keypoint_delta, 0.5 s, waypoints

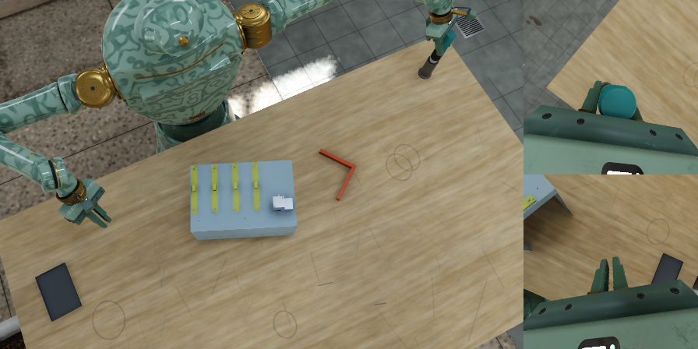R -434 1171 258, 33 87 -35, -45 -18 -88, 9. L 592 1220 846, 36 89 -26, -61 1 -80, 33. Base. Camera 1384, 0 95 32, 100 0 0

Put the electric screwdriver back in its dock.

R500500500502501503498499496 L499498500493499487509500508 B500500500
